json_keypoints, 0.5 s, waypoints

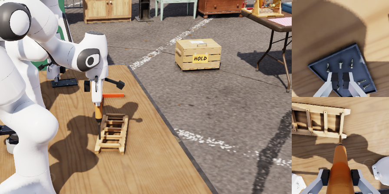R 335 -101 243, 1 0 -100, -21 -98 0, 34. L 215 664 33, 0 0 -100, 44 90 0, 7. Camera 110 -1511 940, 26 86 -43, 96 -28 2
{"right": {"points": [334.0, -101.2, 362.9, 340.5, -74.5, 243.0, 329.2, -127.8, 242.9]}, "left": {"points": [214.8, 664.8, 152.6, 221.3, 676.6, 32.5, 209.4, 651.9, 32.6]}}

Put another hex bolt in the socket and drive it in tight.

{"right": {"points": [334.3, -101.3, 363.8, 337.0, -91.4, 243.9, 332.9, -111.0, 243.8]}, "left": {"points": [215.2, 664.4, 149.6, 221.7, 676.8, 29.5, 209.2, 650.9, 29.6]}}
